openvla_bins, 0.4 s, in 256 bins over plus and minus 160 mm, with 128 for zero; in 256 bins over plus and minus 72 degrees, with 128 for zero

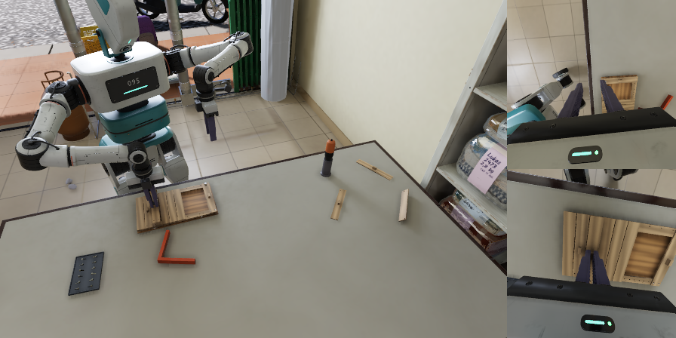R -394 136 1287, 2 75 67, 96 -21 20, 7. L -172 -142 1325, 2 75 66, 37 61 -70, 43. Base. Camera 1761, -2 -75 -66

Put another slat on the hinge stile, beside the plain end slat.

128 129 129 128 128 128 0 128 128 128 128 128 128 86 128 128 128
